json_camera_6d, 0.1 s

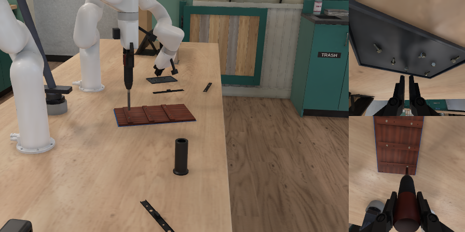R -173 -212 1456, -3 93 37, 32 36 -87, 34. L -84 -244 2105, -37 63 68, -71 28 -65, 7. Camera 593, 2 -93 -37
{"right": {"position": [-0.173, -0.212, 1.456], "rotation": [0.946, -0.091, 0.312, 0.324, 0.365, -0.873], "gripper": 0.034}, "left": {"position": [-0.084, -0.244, 2.105], "rotation": [0.603, 0.720, -0.344, -0.706, 0.279, -0.651], "gripper": 0.007}}

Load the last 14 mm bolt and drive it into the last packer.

{"right": {"position": [-0.173, -0.213, 1.455], "rotation": [0.946, -0.090, 0.313, 0.323, 0.365, -0.873], "gripper": 0.000}, "left": {"position": [-0.087, -0.235, 2.112], "rotation": [0.602, 0.719, -0.346, -0.707, 0.279, -0.650], "gripper": 0.009}}
